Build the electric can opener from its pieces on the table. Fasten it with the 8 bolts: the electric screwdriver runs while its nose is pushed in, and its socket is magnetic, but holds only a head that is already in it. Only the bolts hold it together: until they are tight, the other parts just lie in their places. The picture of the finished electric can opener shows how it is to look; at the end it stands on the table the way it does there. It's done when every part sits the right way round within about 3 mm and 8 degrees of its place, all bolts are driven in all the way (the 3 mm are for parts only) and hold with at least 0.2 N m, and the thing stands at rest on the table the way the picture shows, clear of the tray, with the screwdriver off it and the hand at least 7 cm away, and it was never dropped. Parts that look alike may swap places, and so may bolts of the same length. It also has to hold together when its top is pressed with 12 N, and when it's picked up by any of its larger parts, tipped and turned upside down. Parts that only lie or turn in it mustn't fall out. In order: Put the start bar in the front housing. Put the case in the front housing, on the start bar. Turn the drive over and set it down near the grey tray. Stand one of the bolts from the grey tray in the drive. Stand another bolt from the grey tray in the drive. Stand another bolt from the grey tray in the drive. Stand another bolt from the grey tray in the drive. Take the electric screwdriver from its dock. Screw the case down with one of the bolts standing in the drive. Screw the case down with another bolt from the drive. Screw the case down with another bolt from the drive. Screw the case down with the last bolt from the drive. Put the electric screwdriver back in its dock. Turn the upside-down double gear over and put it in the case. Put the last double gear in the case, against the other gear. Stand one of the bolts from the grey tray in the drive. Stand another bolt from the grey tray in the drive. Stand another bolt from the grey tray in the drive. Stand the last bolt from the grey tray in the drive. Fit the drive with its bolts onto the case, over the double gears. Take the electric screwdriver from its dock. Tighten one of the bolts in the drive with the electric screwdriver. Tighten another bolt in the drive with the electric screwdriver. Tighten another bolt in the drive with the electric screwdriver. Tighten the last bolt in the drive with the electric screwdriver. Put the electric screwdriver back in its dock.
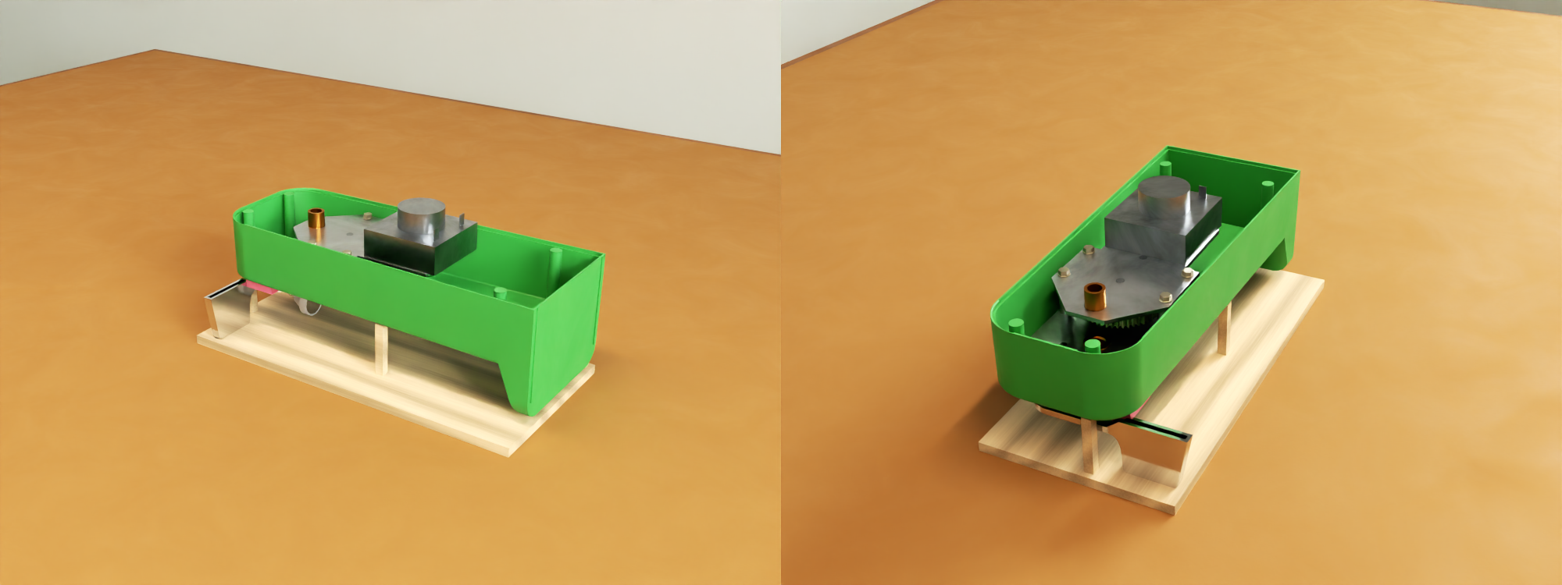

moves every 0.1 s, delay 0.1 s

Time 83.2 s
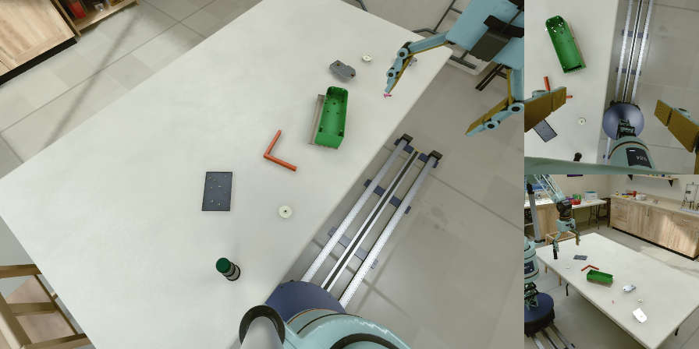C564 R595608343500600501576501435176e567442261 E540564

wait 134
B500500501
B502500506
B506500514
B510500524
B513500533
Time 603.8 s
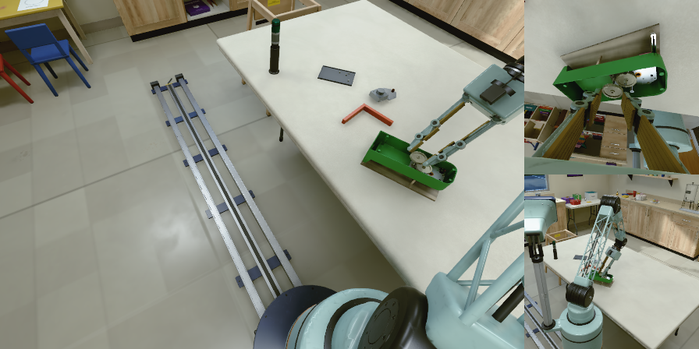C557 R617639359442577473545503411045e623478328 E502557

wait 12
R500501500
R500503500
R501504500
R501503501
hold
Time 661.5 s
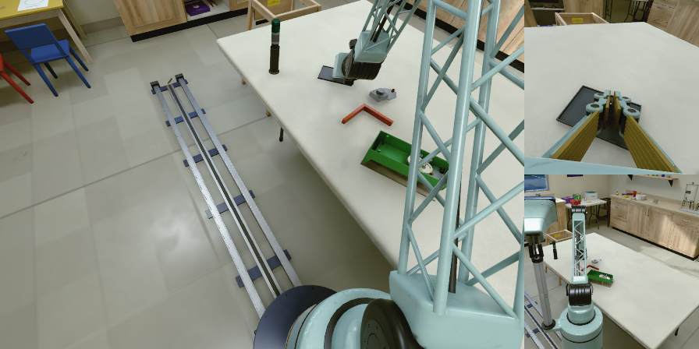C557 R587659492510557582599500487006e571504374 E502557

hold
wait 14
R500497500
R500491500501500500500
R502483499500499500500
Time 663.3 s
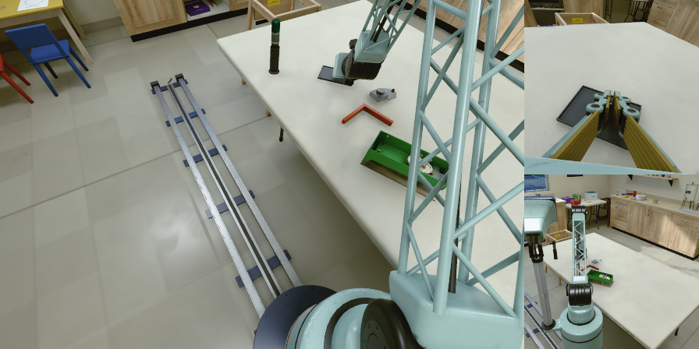C557 R587658492510557582599500487006e571503373 E502557

R505479498497498498500
R511478495491497496500
R517482492485494494500
R522485490480493493500
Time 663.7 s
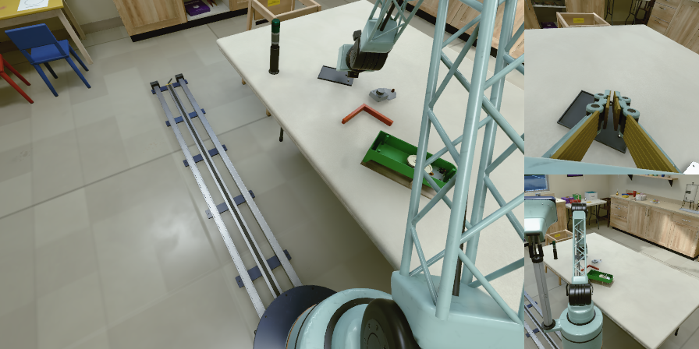C557 R590651490510562578599495491006e573494366 E502557

R524490489478493493500
R525492488477493493500
R525494488476493494500
R524495488476493495500
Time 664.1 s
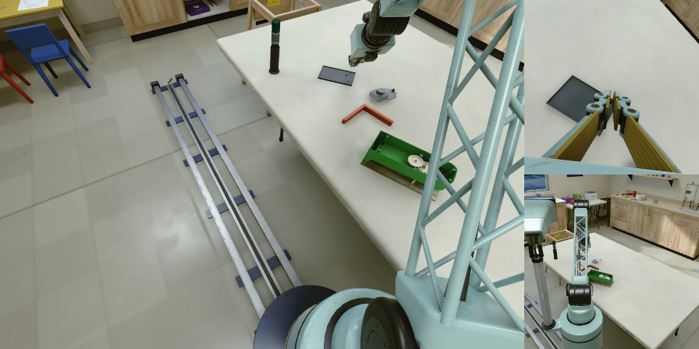C557 R600647486510581558599484504006e577489361 E502557

R525497489476492496500
R525499488476490495500
R524501489475489495500
R524504489474490495500
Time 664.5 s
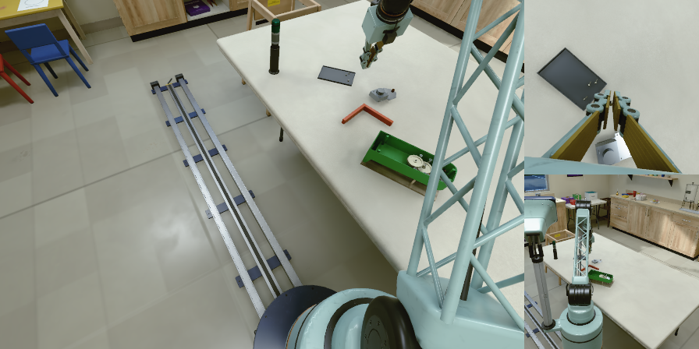C557 R610646481510595529596483523006e581495365 E502557

R526506488474490496500
R526509487474491496500
R526511486475492497500
R523515487477494498500
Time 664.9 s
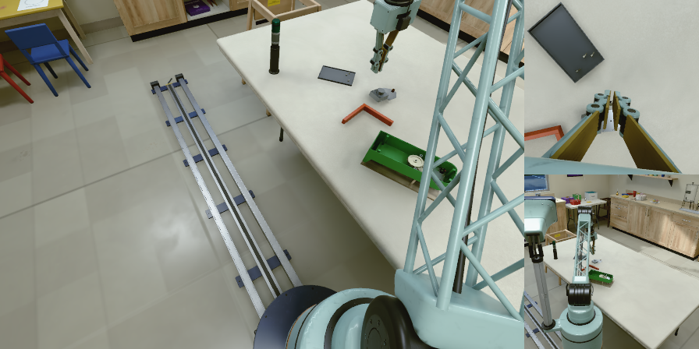C557 R620647475512599496590490542006e586514378 E502557

R517519488483497499500
R510522491489499499500
R505520493494499499500
R502515497497500499500
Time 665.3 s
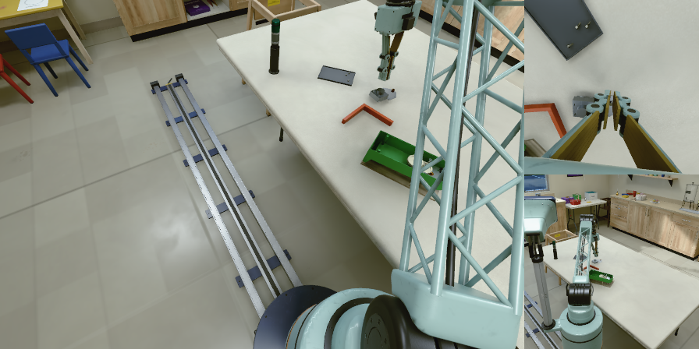C557 R626655471513596476588499547006e589529385 E502557

hold
R500502500
hold
hold
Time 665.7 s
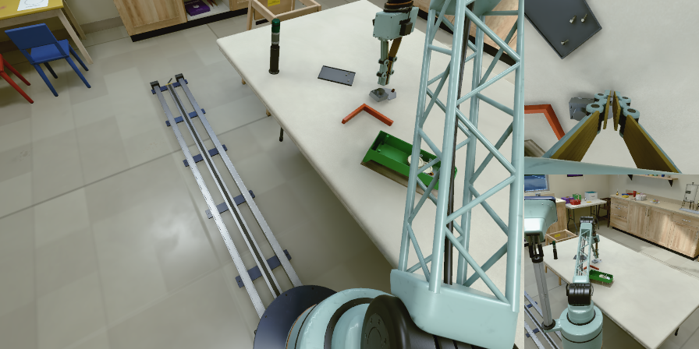C557 R627657470514596475589500546006e589530386 E502557

hold
hold
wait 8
R500502499
R500503499
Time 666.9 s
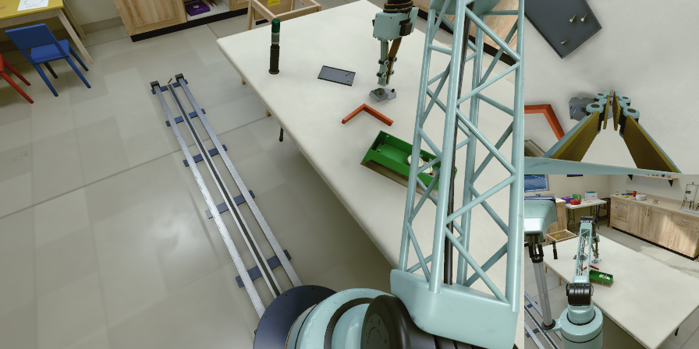C557 R627658470514596475589500546006e589530386 E502557

R500504499
R500503500
R500503500
R500503500
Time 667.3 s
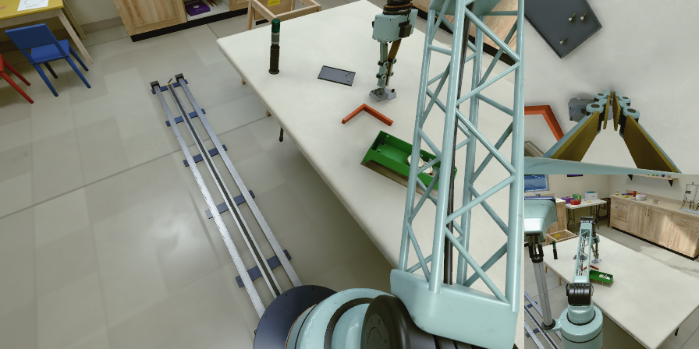C557 R627659470514596475589500546006e589531386 E502557

R499503501
R498504501
R499503499
hold
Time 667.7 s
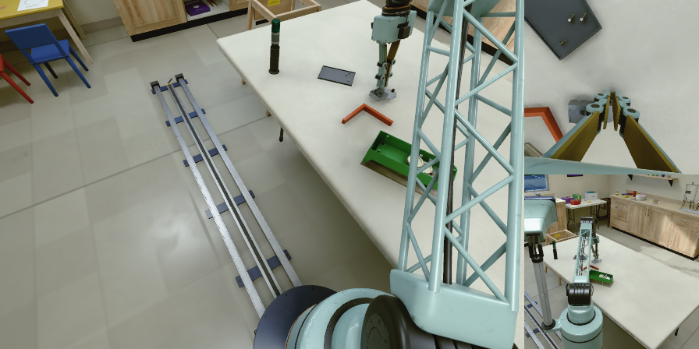C557 R626660470514596475589500546006e589531387 E502557

R501500500
R501500502
R499500501
R499500499
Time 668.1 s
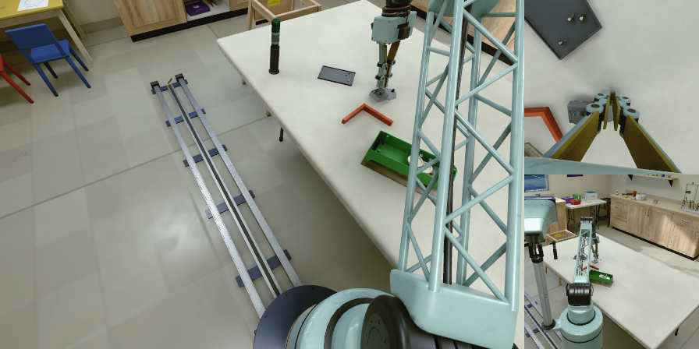C557 R626661470514596475589500546006e589532387 E502557

R500499499
R501500499
R500501500
R498500500
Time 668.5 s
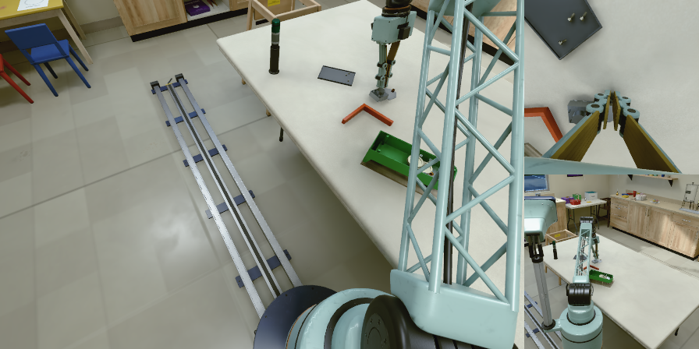C557 R626660470514596475589499546006e589531386 E502557

R499500500
hold
hold
hold
